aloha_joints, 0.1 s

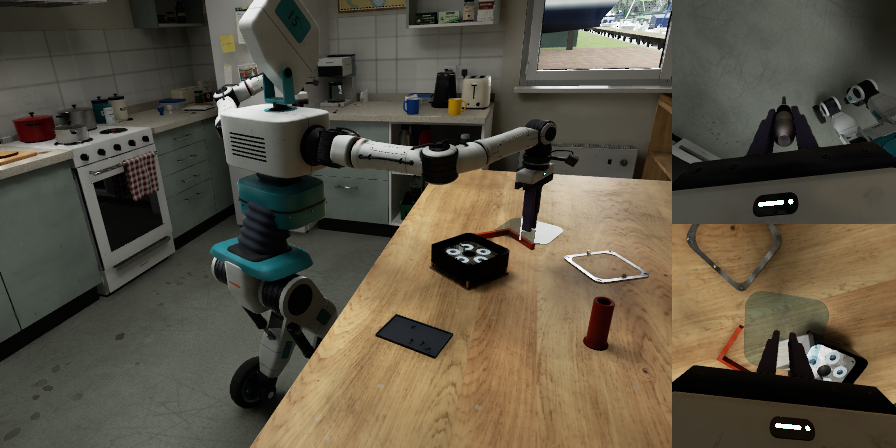R joints 68 87 -59 66 -95 98 71, 357 -677 129, 0 -1 -100, -100 4 0, 17. L joints 112 59 -89 92 103 -109 14, 456 350 263, 1 -1 -100, -35 -94 1, 29. Torso joints 287. Base. Camera -845 -1105 650, 66 64 -39, 68 -73 -5
[1.953, 1.034, -1.551, 1.605, 1.790, -1.903, 0.252, 0.23, 1.193, 1.514, -1.035, 1.159, -1.660, 1.703, 1.244, 0.13, 0.287, 0.000, 0.000, 0.000]

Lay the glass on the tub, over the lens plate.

[1.950, 1.021, -1.549, 1.602, 1.786, -1.901, 0.254, 0.00, 1.186, 1.533, -1.036, 1.171, -1.653, 1.701, 1.251, 0.00, 0.287, 0.000, 0.000, -0.094]
